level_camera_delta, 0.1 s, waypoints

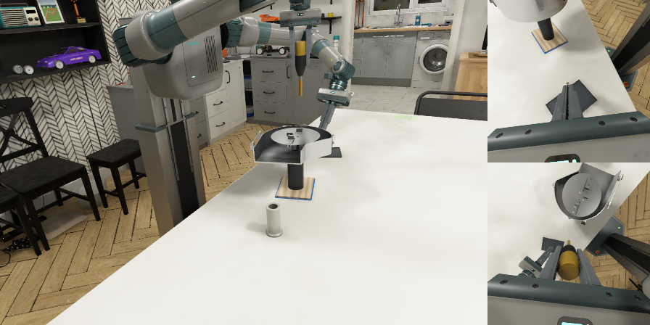R 180 172 1154, 0 100 1, -100 0 10, 36. L 280 454 1254, -41 81 -42, -76 -4 65, 2. Base. Camera 563, -3 42 91, 100 8 0

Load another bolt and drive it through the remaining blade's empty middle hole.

R499500500500499500490 L472441473455502538498 B500500500
